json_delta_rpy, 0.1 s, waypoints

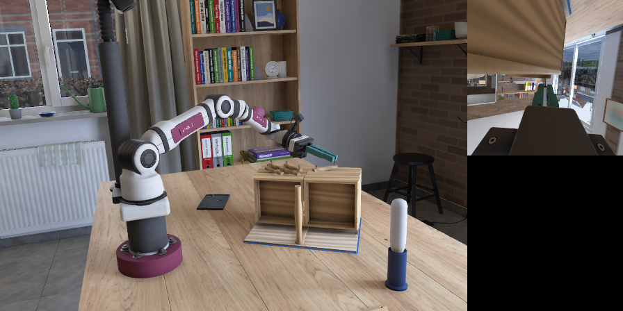R 578 82 200, 48 -84 -24, 87 50 0, 6. Camera -18 -1036 523, 24 94 -23, 96 -26 -6

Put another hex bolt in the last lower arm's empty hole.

{"arm": {"position": {"x": -1.7, "y": 0.1, "z": 0.6}, "rotation": {"roll": 0.9, "pitch": 0.3, "yaw": -0.1}, "grip": 0.00}}
